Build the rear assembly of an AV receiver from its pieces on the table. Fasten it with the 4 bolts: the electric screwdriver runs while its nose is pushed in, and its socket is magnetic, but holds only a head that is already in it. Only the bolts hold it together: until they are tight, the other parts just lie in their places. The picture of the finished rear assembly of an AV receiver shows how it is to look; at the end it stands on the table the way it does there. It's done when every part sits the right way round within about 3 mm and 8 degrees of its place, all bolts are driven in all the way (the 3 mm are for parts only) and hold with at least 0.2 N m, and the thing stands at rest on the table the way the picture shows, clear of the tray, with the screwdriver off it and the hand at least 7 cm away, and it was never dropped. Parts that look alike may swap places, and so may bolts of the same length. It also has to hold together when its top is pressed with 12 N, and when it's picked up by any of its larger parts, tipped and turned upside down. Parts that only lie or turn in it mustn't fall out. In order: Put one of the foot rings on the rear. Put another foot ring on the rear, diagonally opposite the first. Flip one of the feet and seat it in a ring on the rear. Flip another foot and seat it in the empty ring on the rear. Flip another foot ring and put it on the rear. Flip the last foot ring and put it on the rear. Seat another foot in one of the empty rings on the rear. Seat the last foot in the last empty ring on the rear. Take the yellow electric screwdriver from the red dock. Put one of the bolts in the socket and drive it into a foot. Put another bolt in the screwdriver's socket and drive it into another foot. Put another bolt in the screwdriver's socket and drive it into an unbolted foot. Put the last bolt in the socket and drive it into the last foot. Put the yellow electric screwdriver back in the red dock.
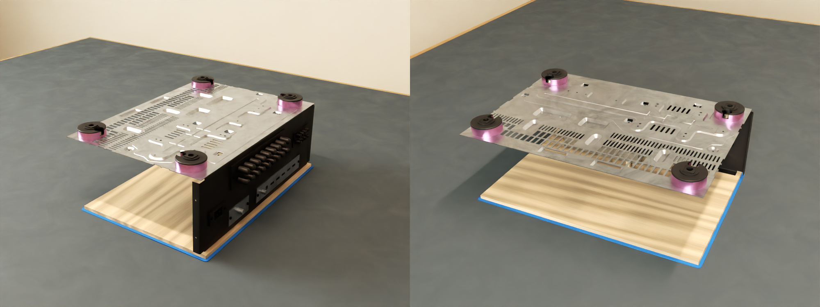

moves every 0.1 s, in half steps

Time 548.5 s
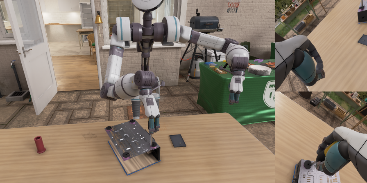C525 R518636440501600506513505401023t520534653i534577654m508580654e450633542 L641631492500600500530500595000t525449633i528434635m509445587e687570624

hold
hold
hold
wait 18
R500502500
R500506500
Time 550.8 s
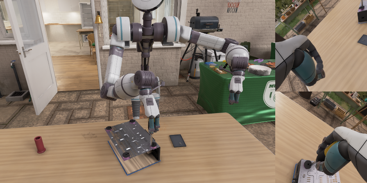C525 R518636440501600506513505401023t520534653i534577654m508580654e450633542 L641631492500600500530500595000t525449633i528434635m509445587e687570624

R500508502
R500510502
hold
R500508500
R500508500
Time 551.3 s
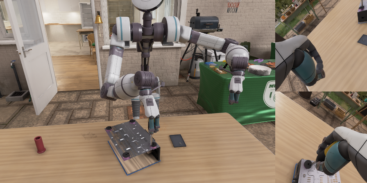C525 R518637440501600505513505401023t520534653i534577654m508580654e450634543 L641631492500600500530500595000t525449633i528434635m509445587e687570624

hold
R500508500
hold
R500508500
hold
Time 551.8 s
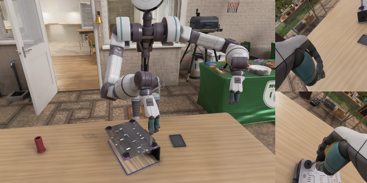C525 R518637440501600505513505401023t520534653i534577654m508580654e450634543 L641631492500600500530500595000t525449633i528434635m509445587e687570624

R498510500
hold
hold
R500508500
hold
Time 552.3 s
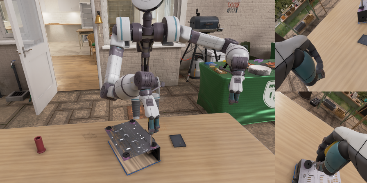C525 R518637440501600505513505401023t520534653i534576654m508580653e450634543 L641631492500600500530500595000t525449633i528434635m509445587e687570624

hold
R500510500
hold
hold
hold
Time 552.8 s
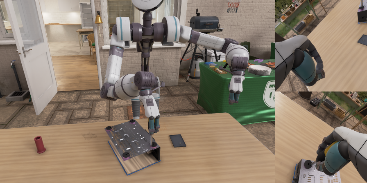C525 R518637440501600505513505401023t520534653i534576654m508580653e450634543 L641631492500600500530500595000t525449633i528434635m509445587e687570624

hold
hold
hold
hold
Re542520517
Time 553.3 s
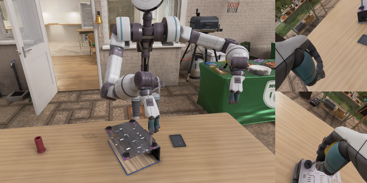C525 R518637440501600505513505401023t520534653i534576654m508580653e450634543 L641631492500600500530500595000t525449633i528434635m509445587e687570624

hold
R502510500
R500506500
R498502500e489494494
R498498500e479488490
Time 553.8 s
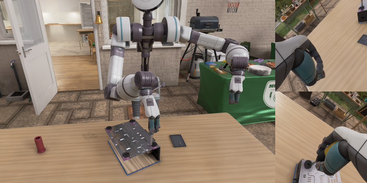C525 R518637440501600505513505401023t520534653i534576654m508580653e455636544 L641631492500600500530500595000t525449633i528434635m509445587e687570624

R498494500e474484485
R498492500
Re487492492
hold
R500496500
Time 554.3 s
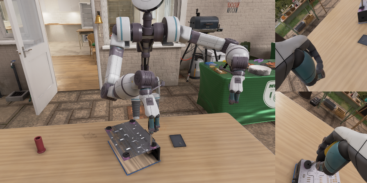C525 R518636440501600506513505401023t520534653i534576654m508580654e450634542 L641631492500600500530500595000t525449633i528434635m509445587e687570624

hold
hold
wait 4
R500502502
hold
R500502500
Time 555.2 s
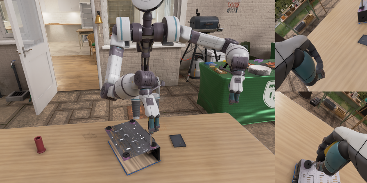C525 R518636440501600506513505401023t520534653i534576654m508580654e450634542 L641631492500600500530500595000t525449633i528434635m509445587e687570624

R500500500
R500502500
hold
R500504502
hold
R500502500
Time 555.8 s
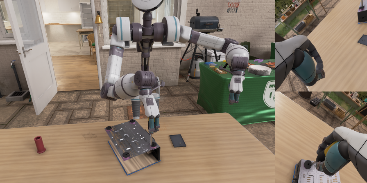C525 R518636440501600505513505401023t520534653i534576654m508580653e450634542 L641631492500600500530500595000t525449633i528434635m509445587e687570624

hold
hold
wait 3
Re519508507
hold
hold
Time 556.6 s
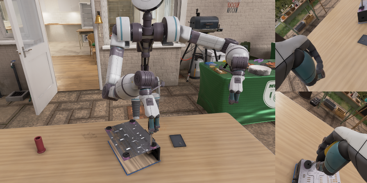C525 R518636440501600506513505401023t520534653i534576654m508580653e453635543 L641631492500600500530500595000t525449633i528434635m509445587e687570624

hold
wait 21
R500500500
hold
R502498502
hold
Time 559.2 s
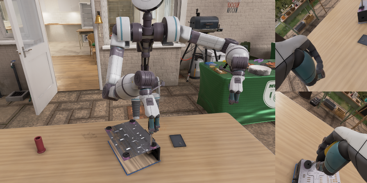C525 R518636440501600506513505401023t520534653i534576654m508580654e453635543 L641631492500600500530500595000t525449633i528434635m509445587e687570624

R504498503
hold
R502498502t504531489
R497500504
R496500501
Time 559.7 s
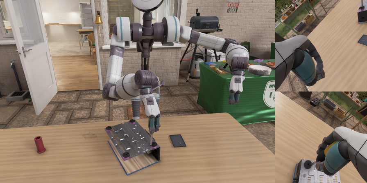C525 R518636441501600505513505401023t520534653i534576654m508580654e453635543 L641631492500600500530500595000t525449633i528434635m509445587e687570624

R494502499
hold
R500500498
R505500497
R507500497
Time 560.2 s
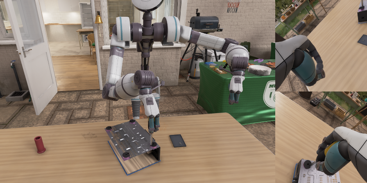C525 R518636440501600506513505401023t520534653i534576654m508580653e453635543 L641631492500600500530500595000t525449633i528434635m509445587e687570624

R503498496
hold
R496498497
R496498501
hold
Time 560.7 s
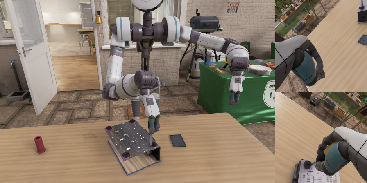C525 R518636440501600506513506401023t520534653i534576654m508580654e453635543 L641631492500600500530500595000t525449633i528434635m509445587e687570624

R501500504t503532489
hold
hold
R500502500
R500502500
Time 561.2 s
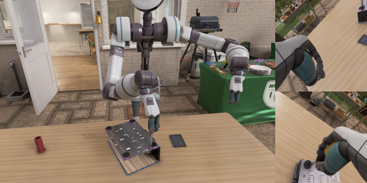C525 R518636440501600506513505401023t520534653i534576654m508580653e453635543 L641631492500600500530500595000t525449633i528434635m509445587e687570624

hold
hold
hold
Re538516515
hold
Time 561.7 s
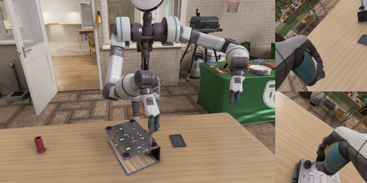C525 R517636440501600506513505401023t520534653i534576654m508580654e455636544 L641631492500600500530500595000t525449633i528434635m509445587e687570624

hold
hold
hold
hold
hold
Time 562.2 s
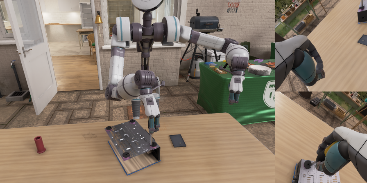C525 R518636440501600506513505401023t520534653i534576654m508580654e458637545 L641631492500600500530500595000t525449633i528434635m509445587e687570624

hold
hold
Ri498487496
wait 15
R500500498
hold
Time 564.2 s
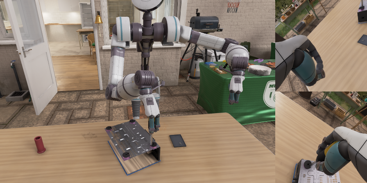C525 R518636440501600506513505401023t520534653i534576654m508580654e458637545 L641631492500600500530500595000t525449633i528434635m509445587e687570624

R499498496
hold
R497498495
Ri497487495
R498496498
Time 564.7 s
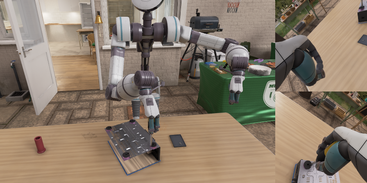C525 R517636439501600506513506401023t520534653i534576654m508580654e457636544 L641631492500600500530500595000t525449633i528434635m509445587e687570624

R502500498
R504500499
R506500501
R502500502
R499502504
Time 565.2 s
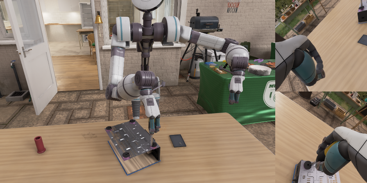C525 R518636439501600506513505401023t520534653i534577654m508580654e458636544 L641631492500600500530500595000t525449633i528434635m509445587e687570624

R495502505
R495500505
hold
R502500502
hold
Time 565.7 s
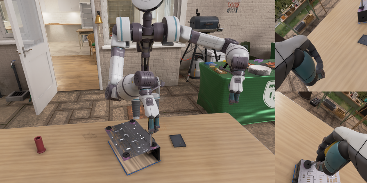C525 R517636440501600505513505401024t520534653i534577654m508580654e457637545 L641631492500600500530500595000t525449633i528434635m509445587e687570624

R504500501
hold
R500500498
R498500498
hold
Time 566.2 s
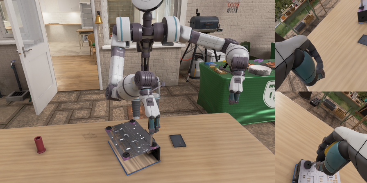C525 R518636439501600505513505401023t520534653i534577654m508580654e458637545 L641631492500600500530500595000t525449633i528434635m509445587e687570624

hold
hold
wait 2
Re529510509
hold
hold
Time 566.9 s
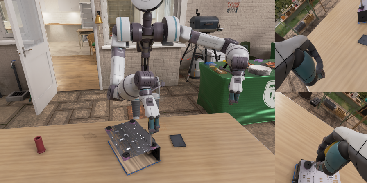C525 R518636439502600506513505401023t520534653i534577654m508580654e461638546 L641631492500600500530500595000t525449633i528434635m509445587e687570623

R500498500
hold
hold
hold
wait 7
Rt502532489
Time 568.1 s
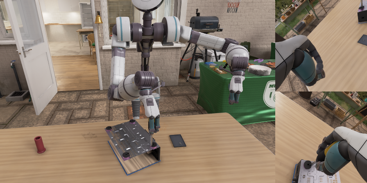C525 R518636439501600505513505401023t520534653i534577654m508580654e461638546 L641631492500600500530500595000t525449633i528434635m509445587e687570624

hold
hold
hold
hold
hold
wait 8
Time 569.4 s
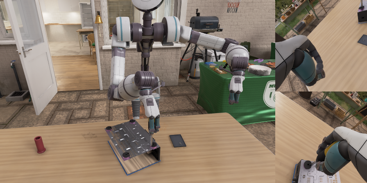C525 R518636439501600505513505401023t520534653i534577654m508580654e461638546 L641631492500600500530500595000t525449633i528434635m509445587e687570624

R500502500
R500506500
R500508500
R500510502
hold
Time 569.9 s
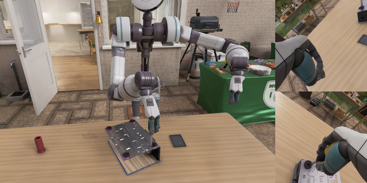C525 R518637439501600505513505401023t520534653i534576654m508580654e461638546 L641631492500600500530500595000t525449633i528434635m509445587e687570624

R500508500
R498508500t503532489
hold
R500508500
R500508500
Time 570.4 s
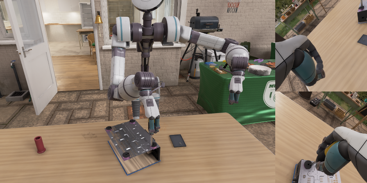C525 R518637439501600505513505401023t520534653i534576654m508580653e461638547 L641631492500600500530500595000t525449633i528434635m509445587e687570624

hold
R498508500
R500510500
hold
hold
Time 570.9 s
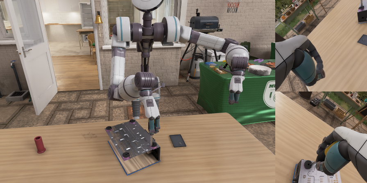C525 R518638439501600505513505401023t520534653i534576654m508580653e461638547 L641631492500600500530500595000t525449633i528434635m509445587e687570623

hold
hold
R498510500
hold
hold
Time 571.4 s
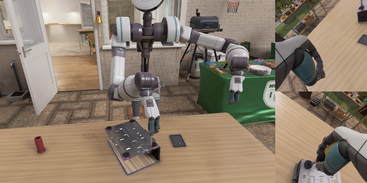C525 R518638439501600505513505401023t520534653i534576654m508580653e461638547 L641631492500600500530500595000t525449633i528434635m509445587e687570624

hold
hold
hold
hold
hold
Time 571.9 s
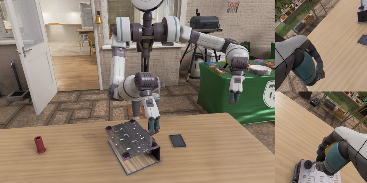C525 R518638439501600505513505401023t520534653i534576654m508580653e461638547 L641631492500600500530500595000t525449633i528434635m509445587e687570624

hold
hold
Re526508513
hold
R502510502
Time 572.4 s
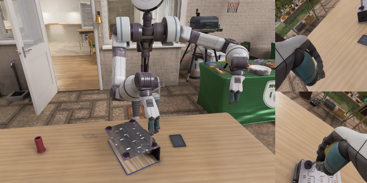C525 R518638439502600505513505401023t520534653i534576654m508580653e464639548 L641631492500600500530500595000t525449633i528434635m509445587e687570624

hold
hold
R498510500
R500512500
hold
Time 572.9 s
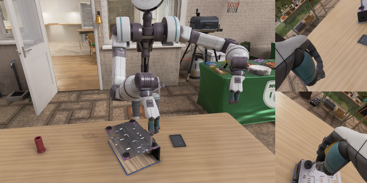C525 R518638439501600505513505401023t520534653i534576654m508580653e464639548 L641631492500600500530500595000t525449633i528434635m509445587e687570624

Ri498488496
hold
R498512502
hold
hold
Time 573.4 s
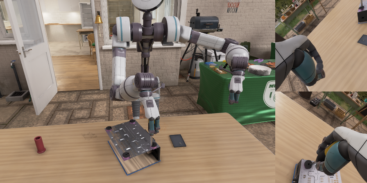C525 R518638439501600505513505401023t520534653i534576654m508580653e464640549 L641631492500600500530500595000t525449633i528434635m509445587e687570624

hold
R500512500
hold
Rt507532488m500482492
Rt511532489i498491497
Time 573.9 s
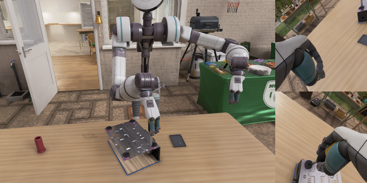C525 R518639439501600505513505401023t517534652i534575654m508581653e464640549 L641631492500600500530500595000t525449633i528434635m509445587e687570624

hold
Ri497489497
Ri497488496
hold
hold
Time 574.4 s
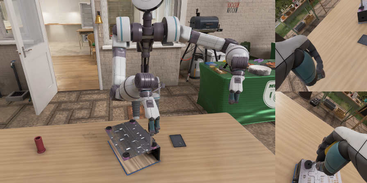C525 R518639439501600505513505401023t520534652i534576654m508580653e464640549 L641631492500600500530500595000t525449633i528434635m509445587e687570624

Re515506509
Rm500483493
hold
hold
hold
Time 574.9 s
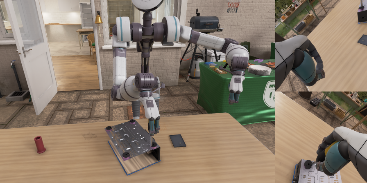C525 R518639439501600505513505401023t520534652i534576654m509580653e466640549 L641631492500600500530500595000t525449633i528434635m509445587e687570624

R500508500e489498496
R500502500e477494490
R500498500e474492487
R500494500e476490488
R500490500t506532489e476488486
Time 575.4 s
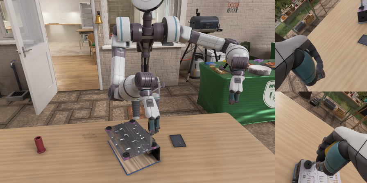C525 R518637439501600505513505401024t520534653i534576654m509580653e462639547 L641631492500600500530500595000t525449633i528434635m509445587e687570624

R500482502e473484481
R500470502e466476474
R500462502e463470469
R498470502e468474474
R500484502e479484482
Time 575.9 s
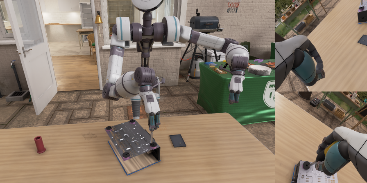C525 R518632440501600505513505401024t522534653i534577654m509580653e454633541 L641630492500600500530500595000t525449633i528434635m509445587e687570624

hold
Rt504532488
hold
hold
hold
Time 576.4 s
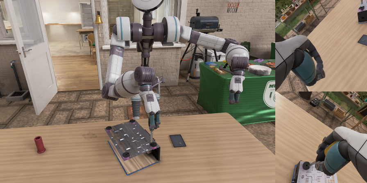C525 R518631440501600506513505401024t522534653i534577654m509580653e452632540 L641631492500600500530500595000t525449633i528434635m509445587e687570624

hold
hold
R500498500t503532489
hold
hold
Rt503532488
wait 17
Rt502532488
hold
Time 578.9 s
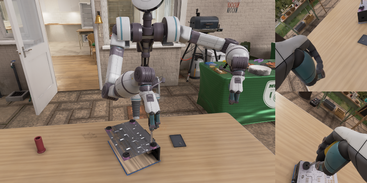C525 R518631439501600506513505401024t521534653i534577654m509580653e452632540 L641631492500600500530500595000t525449633i528434635m509445587e687570624

hold
hold
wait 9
L498502500500496500500
L492506499500492500500
L482512499500484500500
